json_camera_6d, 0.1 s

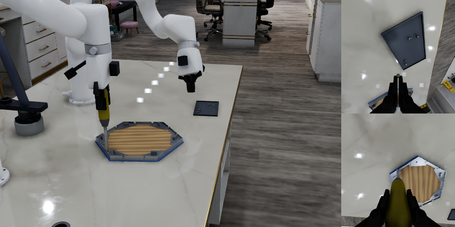R -206 -42 1200, 2 92 40, 11 -40 91, 34. L 82 -110 1593, 8 100 -5, 81 -9 -58, 2. Camera 620, -2 -92 -39
{"right": {"position": [-0.206, -0.042, 1.200], "rotation": [-0.994, -0.028, 0.110, 0.112, -0.396, 0.911], "gripper": 0.034}, "left": {"position": [0.082, -0.110, 1.593], "rotation": [0.577, -0.008, 0.817, 0.813, -0.092, -0.575], "gripper": 0.002}}

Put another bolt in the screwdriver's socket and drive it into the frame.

{"right": {"position": [-0.206, -0.043, 1.200], "rotation": [-0.994, -0.027, 0.110, 0.112, -0.396, 0.912], "gripper": 0.000}, "left": {"position": [0.062, -0.108, 1.587], "rotation": [0.834, 0.042, 0.550, 0.550, -0.117, -0.827], "gripper": 0.000}}
